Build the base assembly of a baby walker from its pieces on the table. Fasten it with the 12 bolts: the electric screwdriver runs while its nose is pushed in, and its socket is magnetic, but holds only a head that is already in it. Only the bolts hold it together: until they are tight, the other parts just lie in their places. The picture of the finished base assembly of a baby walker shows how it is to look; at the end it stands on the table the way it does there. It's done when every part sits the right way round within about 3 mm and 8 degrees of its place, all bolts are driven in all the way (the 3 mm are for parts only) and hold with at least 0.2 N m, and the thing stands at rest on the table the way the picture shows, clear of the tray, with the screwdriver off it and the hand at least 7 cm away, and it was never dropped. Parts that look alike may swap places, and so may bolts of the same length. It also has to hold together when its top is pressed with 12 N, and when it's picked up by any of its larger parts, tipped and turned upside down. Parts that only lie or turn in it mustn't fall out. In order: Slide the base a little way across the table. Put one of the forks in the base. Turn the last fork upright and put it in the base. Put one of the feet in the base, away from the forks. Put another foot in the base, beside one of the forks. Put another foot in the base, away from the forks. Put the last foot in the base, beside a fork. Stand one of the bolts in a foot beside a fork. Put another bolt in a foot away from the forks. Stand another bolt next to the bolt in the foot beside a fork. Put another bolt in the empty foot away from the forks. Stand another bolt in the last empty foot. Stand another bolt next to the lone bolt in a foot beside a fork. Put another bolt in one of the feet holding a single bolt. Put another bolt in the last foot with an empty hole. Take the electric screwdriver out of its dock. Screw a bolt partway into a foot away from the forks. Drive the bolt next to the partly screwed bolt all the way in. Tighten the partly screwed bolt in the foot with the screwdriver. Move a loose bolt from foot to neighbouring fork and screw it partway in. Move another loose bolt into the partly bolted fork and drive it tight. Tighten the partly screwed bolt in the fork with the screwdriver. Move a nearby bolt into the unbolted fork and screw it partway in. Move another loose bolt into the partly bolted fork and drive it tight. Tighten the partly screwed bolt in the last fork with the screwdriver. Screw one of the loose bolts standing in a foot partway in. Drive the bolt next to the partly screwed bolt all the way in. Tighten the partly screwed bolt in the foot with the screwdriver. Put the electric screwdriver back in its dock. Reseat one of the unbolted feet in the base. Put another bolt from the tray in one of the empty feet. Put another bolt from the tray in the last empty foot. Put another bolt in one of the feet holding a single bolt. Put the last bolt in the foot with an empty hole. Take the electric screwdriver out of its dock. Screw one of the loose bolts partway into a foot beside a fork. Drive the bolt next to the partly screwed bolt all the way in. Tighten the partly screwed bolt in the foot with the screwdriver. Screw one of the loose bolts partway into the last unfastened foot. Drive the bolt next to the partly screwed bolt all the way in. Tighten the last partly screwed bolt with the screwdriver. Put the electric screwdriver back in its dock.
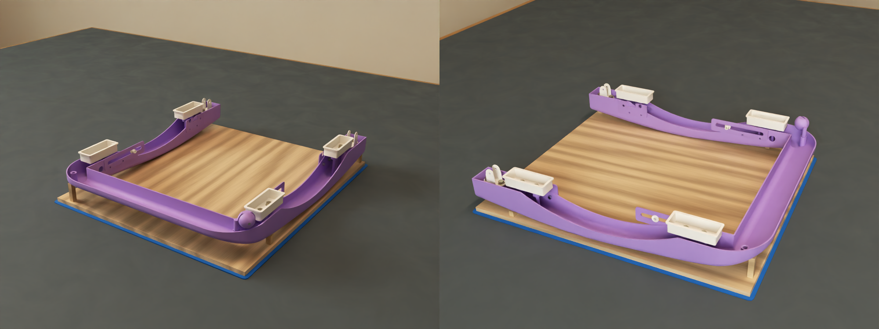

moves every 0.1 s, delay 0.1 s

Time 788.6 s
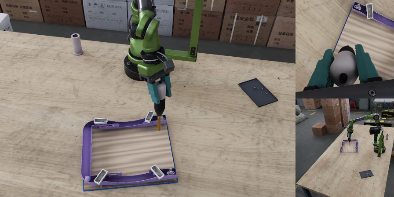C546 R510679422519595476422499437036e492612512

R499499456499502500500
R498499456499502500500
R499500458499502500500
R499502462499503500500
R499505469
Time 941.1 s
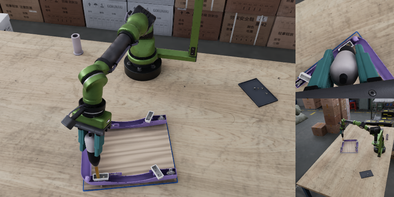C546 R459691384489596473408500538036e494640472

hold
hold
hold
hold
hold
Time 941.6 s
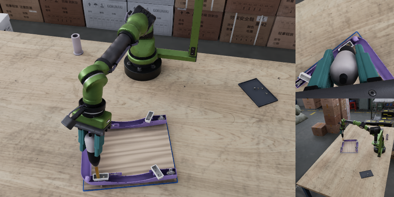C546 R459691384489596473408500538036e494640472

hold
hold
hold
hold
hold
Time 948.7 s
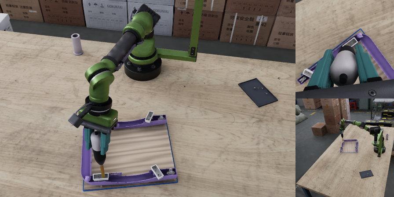C546 R464690384489596473407500537036e498639472

R500505500
R500505500
R500506500
R500507500
hold
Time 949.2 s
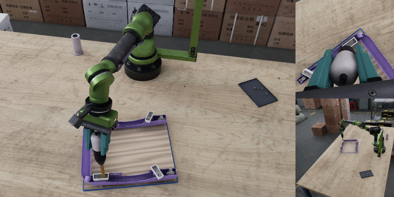C546 R464691384490596473407500537036e498639472

R499505500
hold
hold
hold
hold
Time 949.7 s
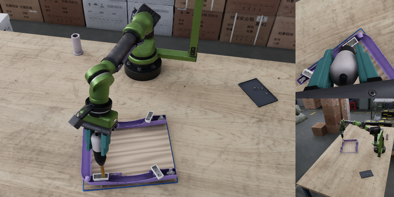C546 R464691384490596473407501537036e498639472

hold
hold
hold
hold
hold
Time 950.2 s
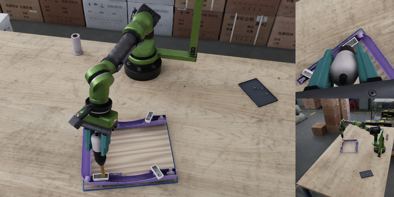C546 R464691384490596473407501537036e498639472

hold
hold
R499505500
R499504500
hold
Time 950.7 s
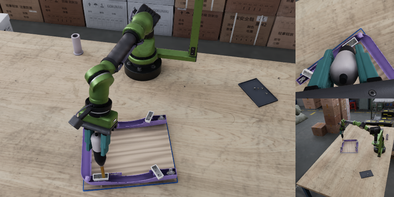C546 R464692384490596473407501537036e498639472

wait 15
R500503500
R500500500
R499493500
R497483501500499500500
R494470505500496500500
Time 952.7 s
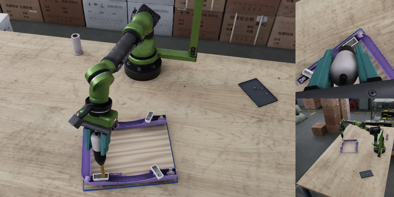C546 R464690385490596473407500537036e498639472

R490464509500493500500
R485461514499489500500
R481459519499485500500
R478460523500483500500
R477463525500482500500
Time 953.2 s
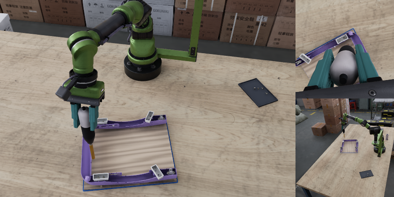C546 R456670392495596471402500518036e491634477

R478469525500481500500
R479477525500481500500
R479486526500481500500
R480494527500481500500
R481498527500481500500
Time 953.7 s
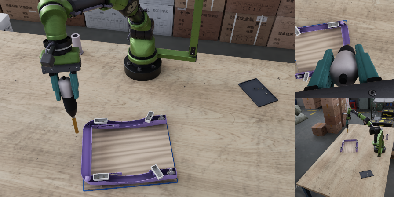C546 R444657406505596471401500483036e481629484

R481500528501481500500
R481500529501482500500
R481499530500482500500
R482499529500481500500
R483499530500481500500
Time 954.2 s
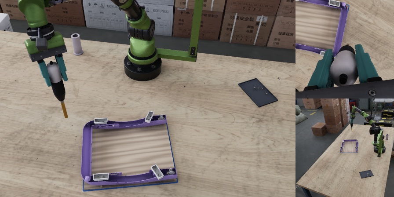C546 R434657422515596475413500450036e475625491

R484500530500481500500
R484500530500481500500
R485499531500481500500
R486499531500481500500
R486500532500481500500
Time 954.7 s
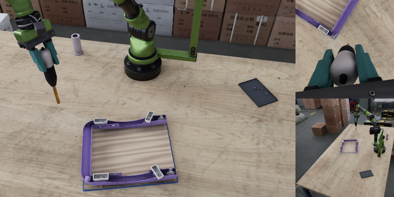C546 R425658438523595481436500423036e470623498

R487499533501481500500
R488498533501481500500
R488498533500482500500
R488499533500482500500
R489499533500481500500
